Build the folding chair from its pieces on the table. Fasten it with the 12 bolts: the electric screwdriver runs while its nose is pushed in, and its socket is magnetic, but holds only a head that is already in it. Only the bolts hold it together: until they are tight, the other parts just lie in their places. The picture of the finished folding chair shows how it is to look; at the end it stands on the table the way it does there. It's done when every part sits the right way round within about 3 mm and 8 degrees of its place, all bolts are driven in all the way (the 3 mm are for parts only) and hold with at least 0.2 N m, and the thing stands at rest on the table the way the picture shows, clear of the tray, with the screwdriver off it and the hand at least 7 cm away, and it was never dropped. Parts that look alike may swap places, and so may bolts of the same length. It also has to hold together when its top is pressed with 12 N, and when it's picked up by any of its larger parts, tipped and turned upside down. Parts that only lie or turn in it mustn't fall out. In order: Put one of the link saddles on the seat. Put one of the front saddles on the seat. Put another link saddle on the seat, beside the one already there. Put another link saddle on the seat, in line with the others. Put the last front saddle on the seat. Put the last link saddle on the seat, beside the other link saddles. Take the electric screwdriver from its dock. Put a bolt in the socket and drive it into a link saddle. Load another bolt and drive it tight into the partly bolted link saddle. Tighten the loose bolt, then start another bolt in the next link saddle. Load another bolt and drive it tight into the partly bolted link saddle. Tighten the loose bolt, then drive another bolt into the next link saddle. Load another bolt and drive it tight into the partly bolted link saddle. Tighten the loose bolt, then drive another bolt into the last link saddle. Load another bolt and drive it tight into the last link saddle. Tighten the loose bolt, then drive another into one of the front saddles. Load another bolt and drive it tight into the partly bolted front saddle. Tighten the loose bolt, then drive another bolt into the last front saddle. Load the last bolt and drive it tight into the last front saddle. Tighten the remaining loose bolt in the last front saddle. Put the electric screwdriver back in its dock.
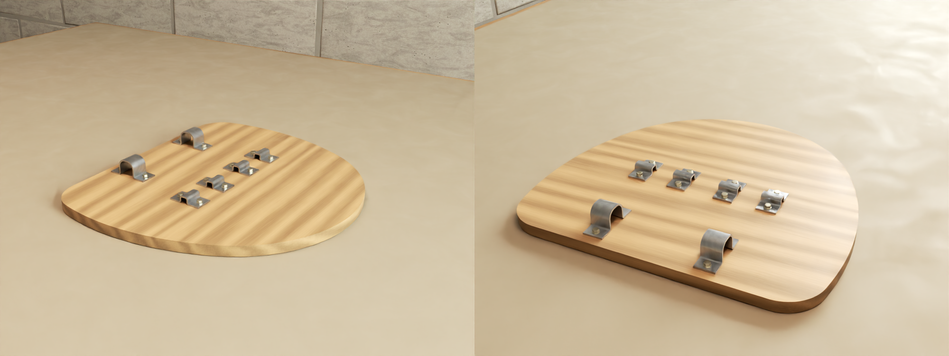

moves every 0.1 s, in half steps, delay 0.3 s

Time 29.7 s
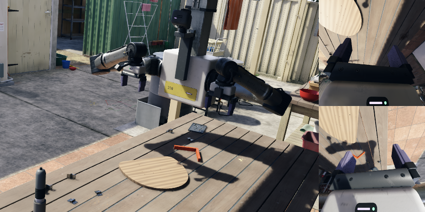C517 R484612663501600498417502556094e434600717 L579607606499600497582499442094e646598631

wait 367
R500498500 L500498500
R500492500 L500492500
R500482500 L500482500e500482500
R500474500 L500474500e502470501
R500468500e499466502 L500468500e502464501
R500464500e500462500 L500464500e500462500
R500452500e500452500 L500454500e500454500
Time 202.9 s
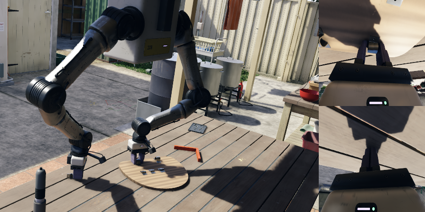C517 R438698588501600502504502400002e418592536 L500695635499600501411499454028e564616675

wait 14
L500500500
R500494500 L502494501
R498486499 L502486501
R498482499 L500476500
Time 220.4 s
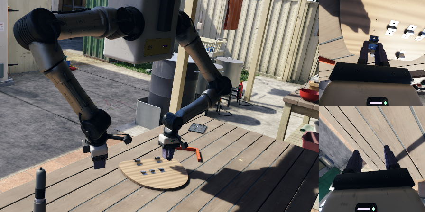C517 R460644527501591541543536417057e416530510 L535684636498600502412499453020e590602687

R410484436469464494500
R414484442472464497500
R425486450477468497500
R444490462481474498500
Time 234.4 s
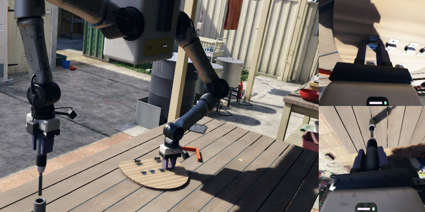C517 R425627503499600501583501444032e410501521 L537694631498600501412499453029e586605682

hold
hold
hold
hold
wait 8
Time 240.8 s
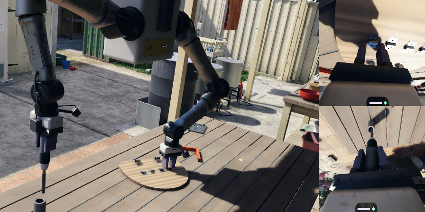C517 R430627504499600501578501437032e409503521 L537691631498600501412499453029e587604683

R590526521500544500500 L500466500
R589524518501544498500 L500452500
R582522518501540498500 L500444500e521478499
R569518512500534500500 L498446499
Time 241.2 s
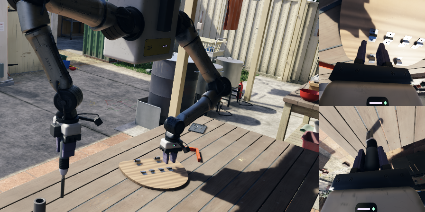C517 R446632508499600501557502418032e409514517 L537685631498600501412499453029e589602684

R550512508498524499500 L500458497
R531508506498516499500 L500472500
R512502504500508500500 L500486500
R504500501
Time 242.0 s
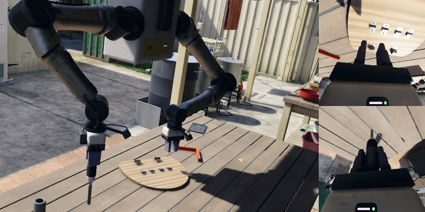C517 R463637512500600502531501405032e413527512 L537672631498600501412499453029e594597684

B500508495
B501515491
B501522487
B500529483
B500536478
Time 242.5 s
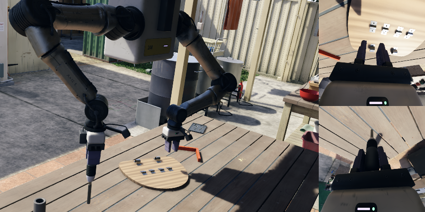C517 R462637515500600501530501405032e413527516 L539672633498600501411499454029e596597685

B499543474
B498549472
B498554469
B496558466
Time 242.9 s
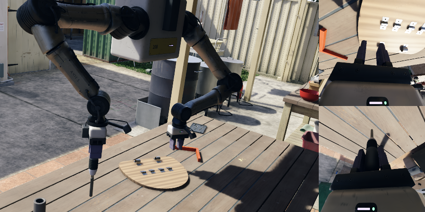C517 R463637529501600501524501403032e413527533 L546672642498600501408499460029e606597691

B494562463
B492566461
B489569460
B487571459
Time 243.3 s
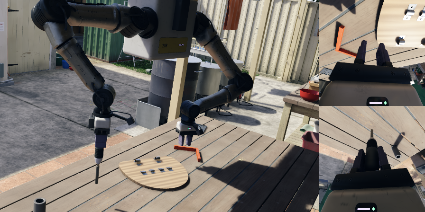C517 R463637554501600501514501401032e414527562 L557672658499600502405499469029e622597700

B485571458
B483571457
B480570458
B478568459
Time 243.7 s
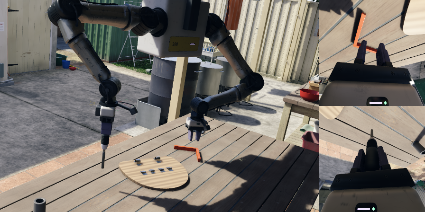C517 R465637586501600501502501400032e417527601 L571672678499600502402499481029e641597712

B477565460
B477562461
B476558463
B476553466
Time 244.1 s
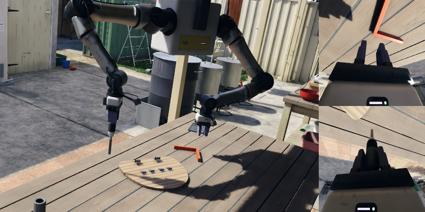C517 R467637620501600501490501401032e422527641 L584672699499600502400499493029e657597724

B477548469
B478542472
B479536475
B482531478
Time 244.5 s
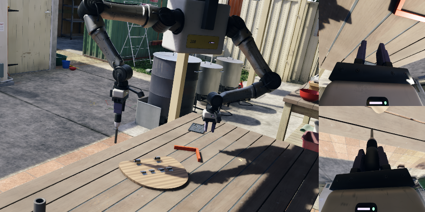C517 R470637650501600501480501402032e427527675 L594672716499600502400499504029e670597733

B486525482
B489519487
B492512492
B496506496
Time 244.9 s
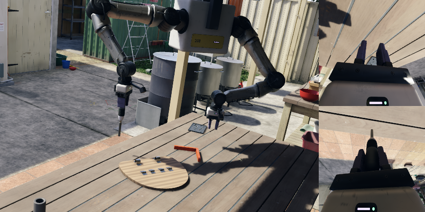C517 R472637670501600501473501404032e431527697 L600672727499600502401499510029e677597739

hold
hold
hold
hold
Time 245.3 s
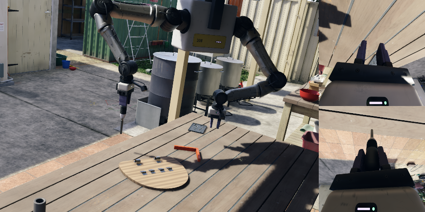C517 R473637674501600501472501404032e432527703 L602672730499600502401499512029e679597741

hold
hold
hold
hold
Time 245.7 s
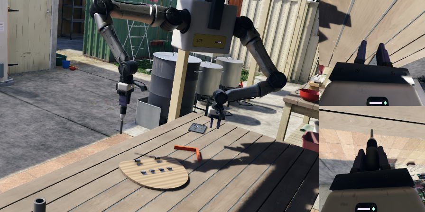C517 R473637674501600501472501404032e432527702 L602672729499600502401499512029e678597741

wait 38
L499500502500504500494
L499502504501512498500
L497504510500524497500
L495506519501540496504
L495508526502554494500
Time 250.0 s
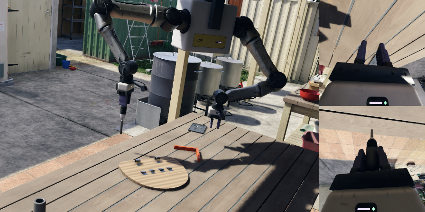C517 R473637674501600501472501404032e432527702 L602672730500600502401499514029e678597740

L497508528500564493500e478488460
L495508529500568493500
L494508531503570492500
L494508534506570492500e471496473
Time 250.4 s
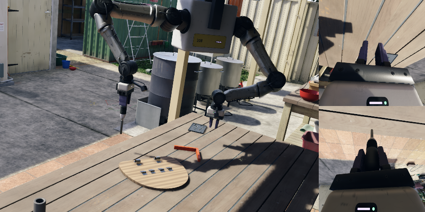C517 R473637674501600501472501404032e432527702 L600674735504600502411503545023e675595735

L497508530506568492500e475506486
L495510529506568492500e480516503
L494510531508570493500e481520508
L493508532509570492500e479516504
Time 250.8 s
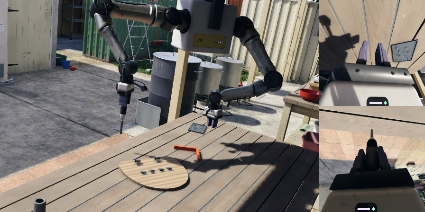C517 R472637674501600501472501404032e432527702 L599675742510599501445505583023e669595729

L494508531509568492500e476514499
L494510531509568492500e474514501
L494510531510568493500e477518507
L494508531512570491500e480518510
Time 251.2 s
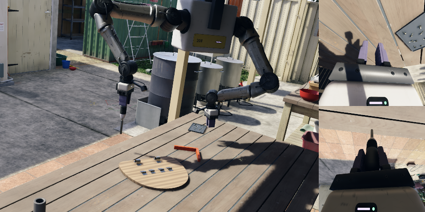C517 R473637674501600501472501404032e432527702 L598677750516599499494502600023e664598729

L497508530512570491500e478516506
L495508529512568491500e473512502
L494508531514568491500e473514502
L494508531516568492500e477516510
